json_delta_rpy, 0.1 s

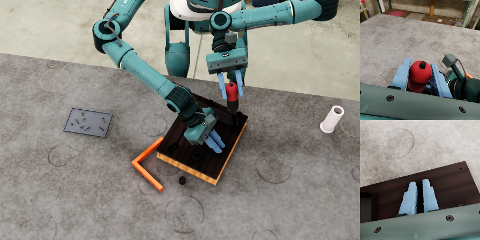R 624 -61 826, 41 56 -72, 81 -58 1, 12. L 562 -31 1013, 92 6 -39, -1 -98 -19, 34. Base. Camera 1154 -239 1830, -54 6 -84, 10 100 0

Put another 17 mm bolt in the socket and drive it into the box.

{"right": {"grip": 0.10}, "left": {"position": {"x": -0.3, "y": -1.0, "z": 0.0}, "rotation": {"roll": 0.3, "pitch": 0.2, "yaw": 0.1}, "grip": 0.09}}
